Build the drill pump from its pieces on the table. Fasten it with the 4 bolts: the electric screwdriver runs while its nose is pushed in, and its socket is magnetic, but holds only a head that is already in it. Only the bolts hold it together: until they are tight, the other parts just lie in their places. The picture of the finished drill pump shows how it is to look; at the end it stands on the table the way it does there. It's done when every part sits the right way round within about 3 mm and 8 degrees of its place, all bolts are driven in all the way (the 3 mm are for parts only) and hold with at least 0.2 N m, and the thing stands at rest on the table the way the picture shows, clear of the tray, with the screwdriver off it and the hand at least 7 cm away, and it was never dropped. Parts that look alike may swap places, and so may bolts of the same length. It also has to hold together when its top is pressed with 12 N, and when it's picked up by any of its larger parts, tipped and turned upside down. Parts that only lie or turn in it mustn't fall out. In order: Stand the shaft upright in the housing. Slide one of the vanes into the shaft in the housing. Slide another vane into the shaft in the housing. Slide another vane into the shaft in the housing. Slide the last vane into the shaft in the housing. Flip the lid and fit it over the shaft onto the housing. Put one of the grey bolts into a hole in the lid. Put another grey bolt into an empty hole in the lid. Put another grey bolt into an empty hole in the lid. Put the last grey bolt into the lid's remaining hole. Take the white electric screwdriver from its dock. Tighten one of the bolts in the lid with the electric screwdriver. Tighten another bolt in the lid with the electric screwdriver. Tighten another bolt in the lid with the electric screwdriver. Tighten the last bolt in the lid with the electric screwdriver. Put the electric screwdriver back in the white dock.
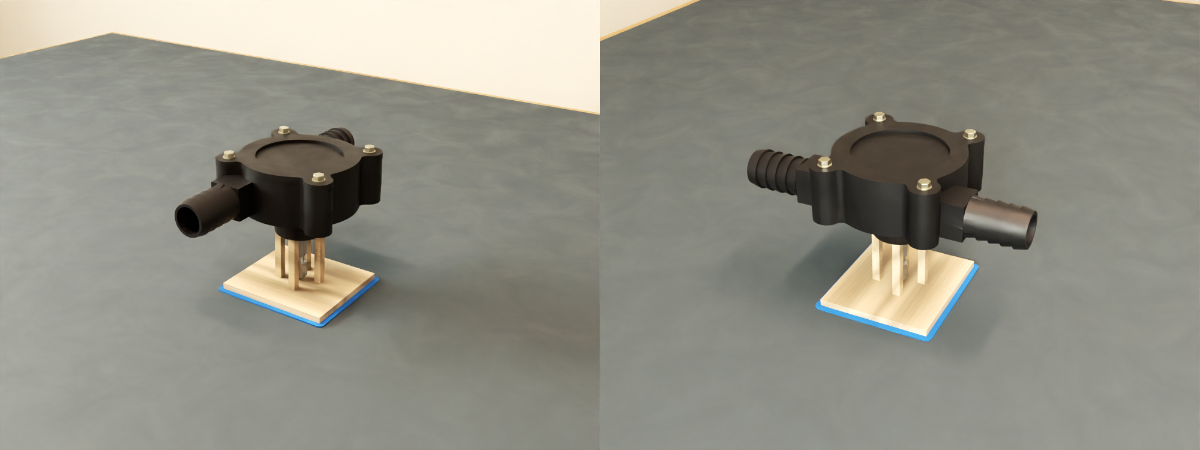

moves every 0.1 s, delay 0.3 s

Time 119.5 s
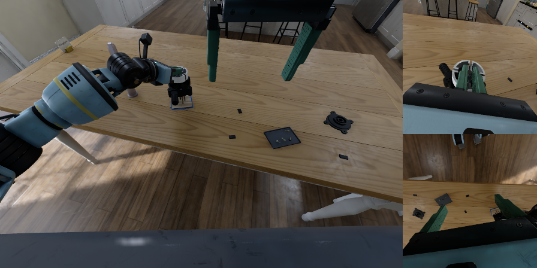C554 R521537307499600501400499497110e589518296 L478583385553543573581500442011e401567286 E499554

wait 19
L500500500
L500501499
L500502499
L500502500e499497501
L500503500
L500504500
L500506500
L500506500
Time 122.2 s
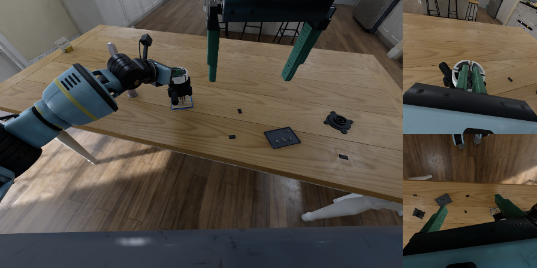C553 R521538307499600501400499497110e589518296 L478584385553543573581500442011e401566286 E499554

L500505500
L500505500
L500505500
L500505499
L499505499
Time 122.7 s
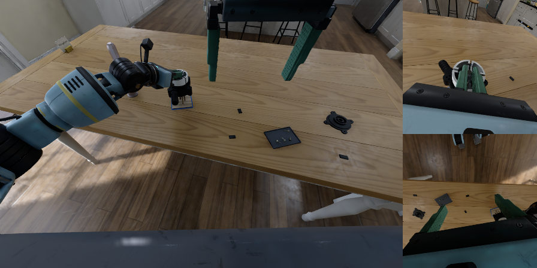C554 R519538307499600501400499498110e587518297 L477587386553543573581500441011e399568287 E499554

L499505500
L500505500
L500505499
L500505500
L500505500
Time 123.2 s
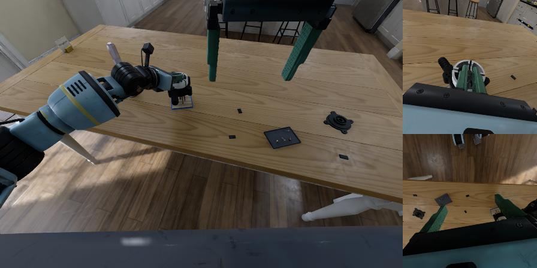C554 R519538307499600501400499498110e587518297 L477590386553543573581500441011e399570286 E499554

L500505500
L500505500
L500505500
L500505500
L500506500
